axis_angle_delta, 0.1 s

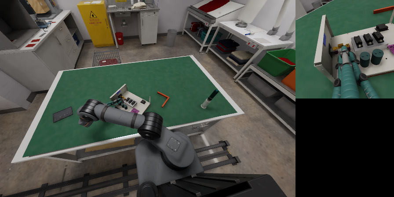R 562 288 62, 66 -67 -34, -50 -73 47, 14. Base. Camera 12 153 771, 58 -13 -80, -22 -98 0

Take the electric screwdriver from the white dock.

position: -0.3 0.3 1.0; gripper: 2.0
